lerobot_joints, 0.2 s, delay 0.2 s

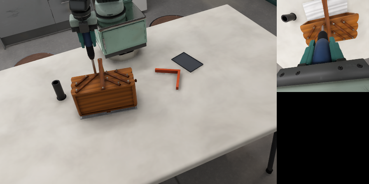R joints 18 12 -12 117 1 53 -17, 332 -221 334, -4 -1 -100, 24 97 -2, 34. Camera 1240 -337 920, -67 22 -70, 39 92 -8
{"j1.pos": 18.0, "j2.pos": 12.3, "j3.pos": -12.3, "j4.pos": 116.5, "j5.pos": 0.7, "j6.pos": 53.1, "j7.pos": -16.7, "grip.pos": 36}

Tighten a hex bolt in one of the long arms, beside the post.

{"j1.pos": 16.4, "j2.pos": 12.0, "j3.pos": -14.8, "j4.pos": 117.2, "j5.pos": 1.9, "j6.pos": 52.2, "j7.pos": -1.3, "grip.pos": 1}
